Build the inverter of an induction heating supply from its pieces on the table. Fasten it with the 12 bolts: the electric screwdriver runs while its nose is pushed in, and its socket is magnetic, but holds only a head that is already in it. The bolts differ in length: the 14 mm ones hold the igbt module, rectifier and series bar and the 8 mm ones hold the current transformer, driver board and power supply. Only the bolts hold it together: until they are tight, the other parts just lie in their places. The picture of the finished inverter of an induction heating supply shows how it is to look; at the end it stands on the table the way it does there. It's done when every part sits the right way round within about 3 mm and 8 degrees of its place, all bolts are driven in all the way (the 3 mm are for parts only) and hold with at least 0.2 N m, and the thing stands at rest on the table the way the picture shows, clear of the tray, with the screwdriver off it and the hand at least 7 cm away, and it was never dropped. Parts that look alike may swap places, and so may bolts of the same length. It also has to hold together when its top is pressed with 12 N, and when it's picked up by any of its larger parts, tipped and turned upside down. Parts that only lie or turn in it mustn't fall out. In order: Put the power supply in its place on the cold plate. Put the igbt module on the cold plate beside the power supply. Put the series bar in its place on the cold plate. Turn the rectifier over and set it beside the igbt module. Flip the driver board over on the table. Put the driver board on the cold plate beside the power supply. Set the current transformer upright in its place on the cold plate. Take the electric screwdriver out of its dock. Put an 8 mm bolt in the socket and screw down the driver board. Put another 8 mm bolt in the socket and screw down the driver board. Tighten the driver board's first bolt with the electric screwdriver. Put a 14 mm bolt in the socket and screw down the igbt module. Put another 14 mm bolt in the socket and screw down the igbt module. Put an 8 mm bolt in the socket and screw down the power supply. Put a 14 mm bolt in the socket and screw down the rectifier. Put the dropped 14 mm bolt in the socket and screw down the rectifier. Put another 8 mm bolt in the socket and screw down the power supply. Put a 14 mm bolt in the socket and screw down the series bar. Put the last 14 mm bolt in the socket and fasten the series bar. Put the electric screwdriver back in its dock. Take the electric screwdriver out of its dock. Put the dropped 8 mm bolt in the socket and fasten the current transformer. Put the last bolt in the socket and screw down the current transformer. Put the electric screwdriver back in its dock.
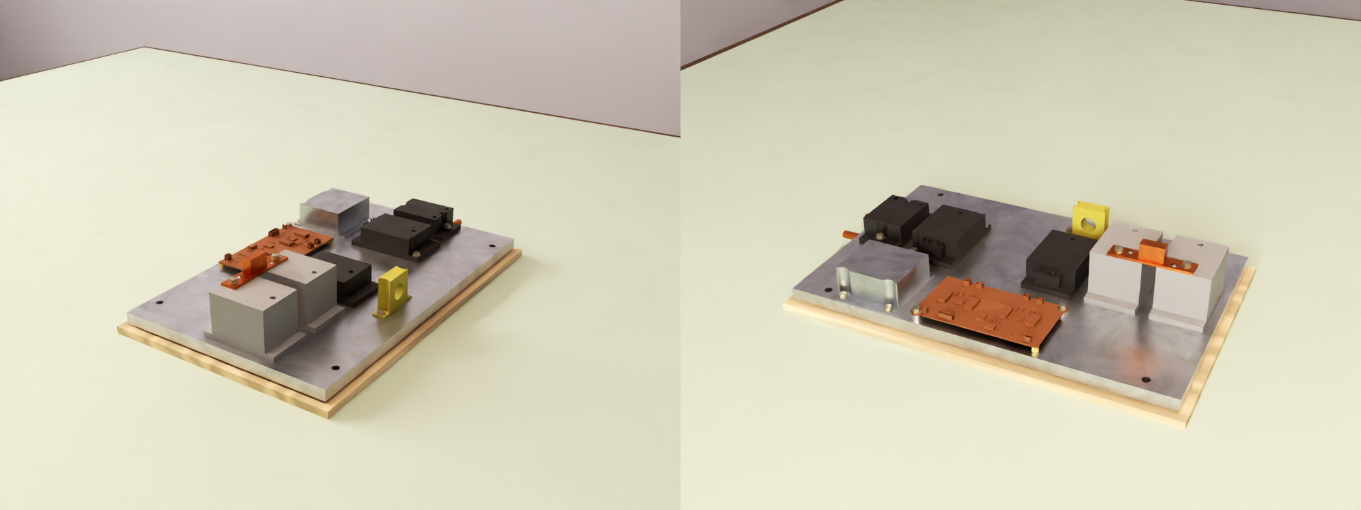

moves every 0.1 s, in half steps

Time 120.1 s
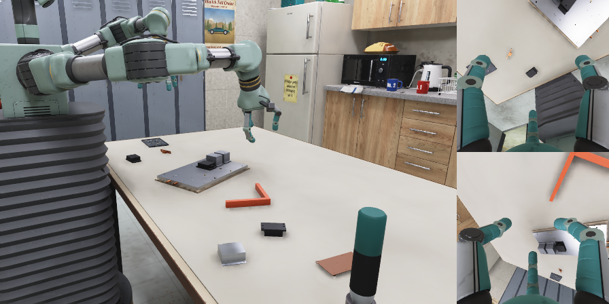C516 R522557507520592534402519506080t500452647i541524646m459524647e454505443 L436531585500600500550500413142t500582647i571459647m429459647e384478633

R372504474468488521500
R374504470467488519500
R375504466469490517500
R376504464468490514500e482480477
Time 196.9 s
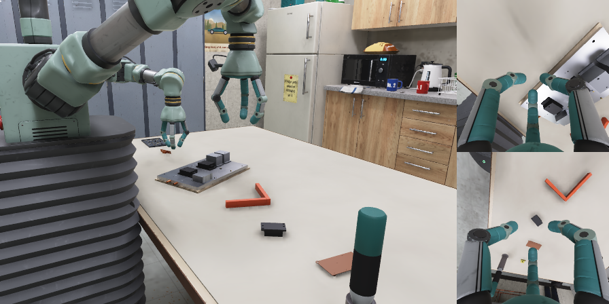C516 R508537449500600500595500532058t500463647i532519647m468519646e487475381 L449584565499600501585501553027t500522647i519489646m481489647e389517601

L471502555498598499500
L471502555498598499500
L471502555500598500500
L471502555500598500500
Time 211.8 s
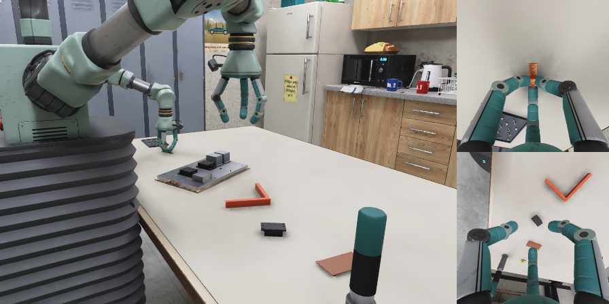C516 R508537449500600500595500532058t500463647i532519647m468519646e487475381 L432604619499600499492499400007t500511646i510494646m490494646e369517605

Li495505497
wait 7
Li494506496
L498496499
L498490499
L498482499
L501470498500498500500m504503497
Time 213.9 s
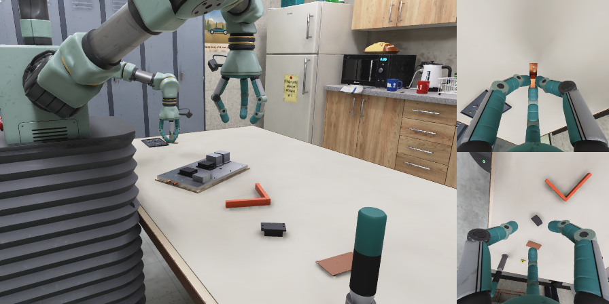C516 R508537449500600500595500532058t500463647i532519647m468519646e487475381 L438591613499600499537500407007t500511646i511495646m490495646e371512605

L542486461502404501500t501494497e545498495
L545484461500402500500t501494497
L543488459500402500500t501495498
L543490459500402500500t501495498
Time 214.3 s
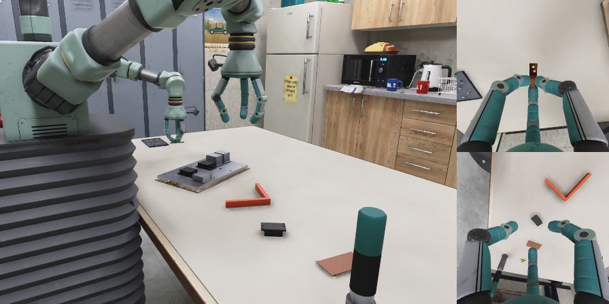C516 R508537449501600500595499532058t500463647i532519647m468519646e488474381 L445590608499600499575500434007t500511646i511495646m490495646e377512604

L544490458500402500500t501494497
L544488458502402501500t501494497
L544488458502402501500t501494497
L544486458503402500500t501494497m504503498
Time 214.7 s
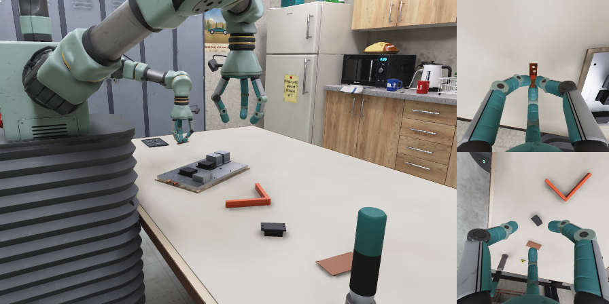C516 R508537449500600500595500532058t500463647i532519647m468519646e488474381 L453588601499600499599501488007t500511646i511495646m490495646e384513603

L545486461501402498500t501494497
L545488461501402498500t501495497
L543488459500400500500t501495498
L543488459500402500500t501494497
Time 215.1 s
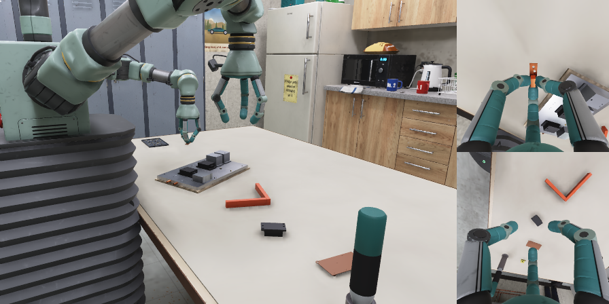C516 R508537449500600500595500532058t500463647i532519647m468519646e488474381 L460587595500600499591501541007t500512646i511495646m490495646e390515601

L543488459500402500500t501494497
L545488461500402500500t501494497
L545488461500402500500t501494498
L545488461500402500500t501495498
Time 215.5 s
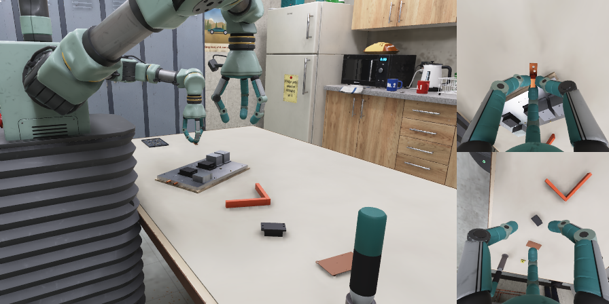C516 R508537449500600500595500532058t500463647i532519647m468519646e488474381 L468585589500600499558501582007t500512647i511495646m490495646e397516598

L543488459500400500500t501494497
L543488459502402501500t501494497
L543488459502402501500t501494497
L543488459500402500500t501495498
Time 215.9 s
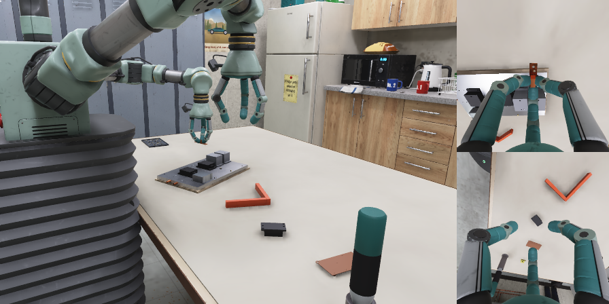C516 R508537449500600500595500532058t500463647i532519647m468519646e488474381 L475584582500600500508500600007t500511646i511495646m490495646e405518595

L543488459500402500500t501495498e550506471
L542490461500402500500t501495497
L542488461500402500500t501494497
L542488461500402500500t501494497
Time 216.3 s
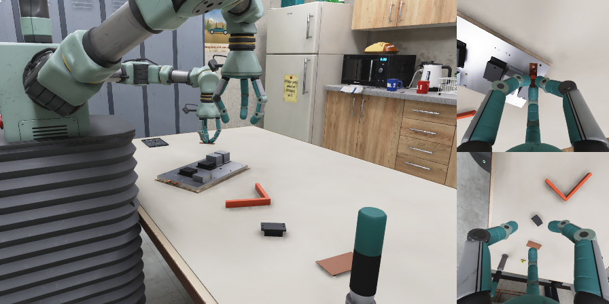C516 R508537448500600500595500532058t500463647i532519647m468519646e487474381 L482582576500600499455500590007t500512646i511495646m490495646e412519591

L543488459500402500500t501494497
L542488461500400500500t501494497
L542490461500402500500t501494497
L540494464500408500500t501494498
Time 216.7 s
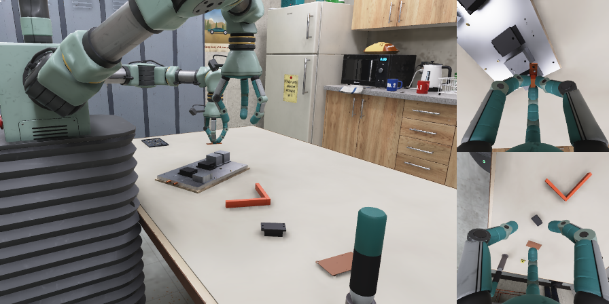C516 R508537448500600500595500532058t500463647i532519647m468519646e487474381 L488581571500600499419500559007t500511646i511495646m490495646e419521586

L536500466500416500500t501494498
L530506472500428500500t501494497
L523514477500444500500t501494497
L516520484501460498500t501495497i495505496
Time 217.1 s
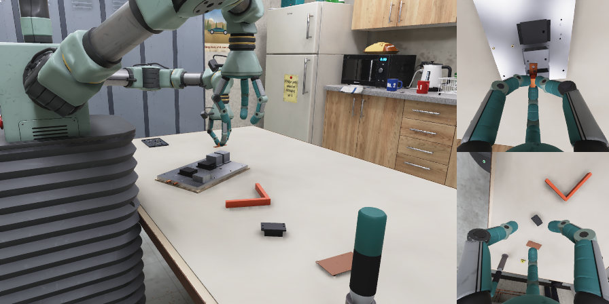C516 R508537448500600500595500532058t500463647i532519647m468519646e487474381 L495582566500600499402500518007t500511646i511495646m490495646e425523581

L507524490500476500500t501495498
L501520496t501494497
L498514499500494500500t501494497
L498508499t501494497
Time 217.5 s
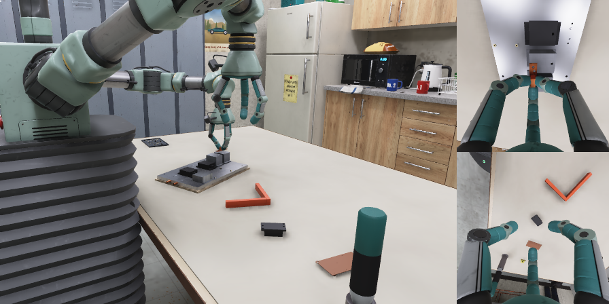C516 R508537448500600500595500532058t500463647i532519647m468519646e487474381 L495586565499600499401500511007t500511646i511495646m490495646e426526579

Lt501494497
Lt501494497
Lt501494497
Lt501495498i495505497
Lt501495498
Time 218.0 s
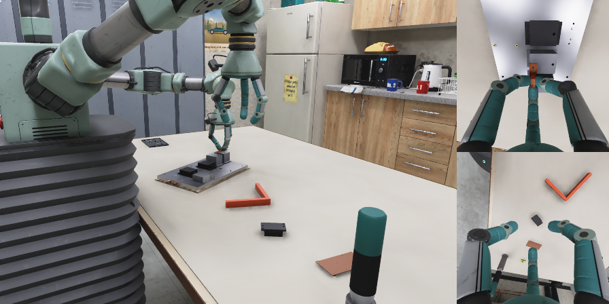C516 R508537448500600500595500532058t500463647i532519647m468519646e487474381 L496586565500600500400500510007t500511646i511495646m490495646e426527579

Lt501494497
Lt501493497
Lt501494497
Lt501494497
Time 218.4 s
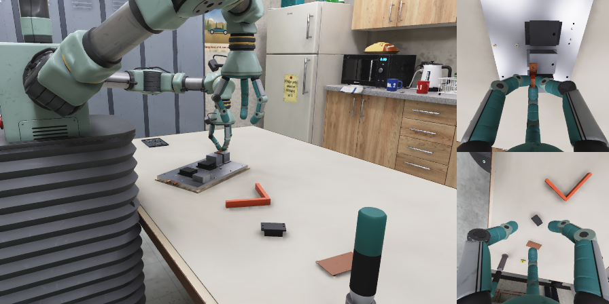C516 R508537448500600500595500532058t500463647i532519647m468519646e487474381 L496586565500600500401500510007t500511646i511495646m490495646e426527579

Lt501495497
Lt501495497
Lt501494497
hold
Lt501494498
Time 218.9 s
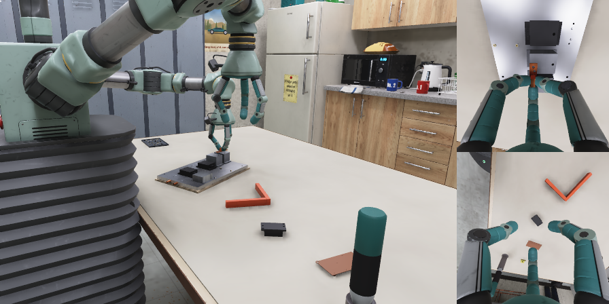C516 R508537448500600500595500532058t500463647i532519647m468519646e487474381 L496586565500600500401500510007t500511646i511495646m490495646e426527579

Lt501494498
Lt501494498
Lt501494497
Lt501494497
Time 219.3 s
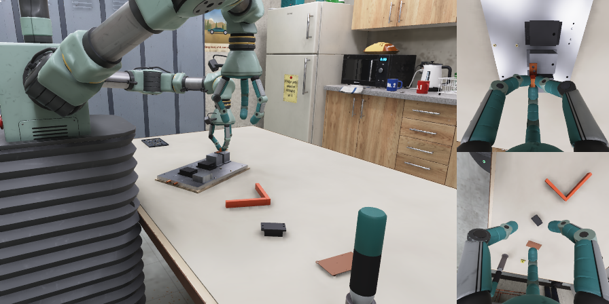C516 R508537448500600500595500532058t500463647i532519647m468519646e487474381 L496586565500600500401500510007t500511647i511495646m490495646e426527579

Lt501494497
Lt501495497
Lt501495497
Lt501494497
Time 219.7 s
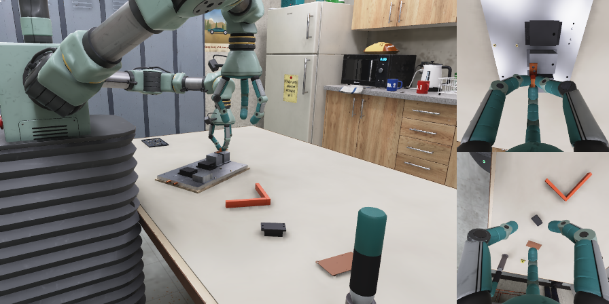C516 R508537448500600500595500532058t500463647i532519647m468519646e487474381 L496586565500600500401500510007t500511646i511495646m490495646e426527579

Lt501494497
Lt501494497
L497500500
L497502500503500500500t501494498
L497506500t501494498
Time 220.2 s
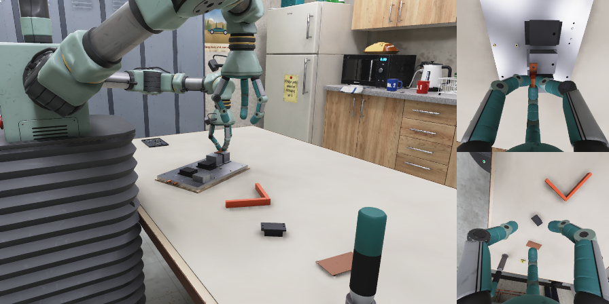C516 R508537448500600500595500532058t500463647i532519647m468519646e487474381 L496587565500600500400500510007t500511646i511495646m490495646e426527579

L497506500503498500500t501494497
L497506500503498500500t501494497
L497506500503498500500t501495497
Lt501495497
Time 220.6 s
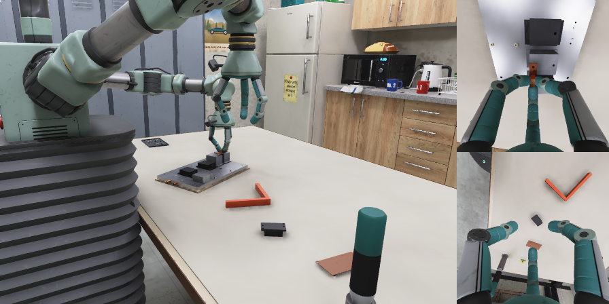C516 R508537448500600500595500532058t500463647i532519647m468519646e487474381 L496588565500600502400499509007t500511646i511495646m490495646e426527578

Lt501494497
Lt501494497
Lt501494497
Lt501494497
Lt501494497
Lt501494498
Lt501494498
